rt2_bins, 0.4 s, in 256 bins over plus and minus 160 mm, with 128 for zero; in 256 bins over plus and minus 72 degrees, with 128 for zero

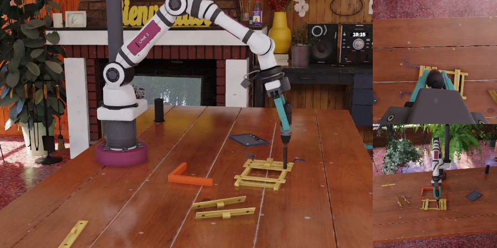R 537 -61 154, 31 0 -95, -11 -99 -4, 33. Camera 556 -1611 514, -20 95 -23, 98 20 -1

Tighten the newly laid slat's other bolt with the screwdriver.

0 122 112 127 143 123 127 255
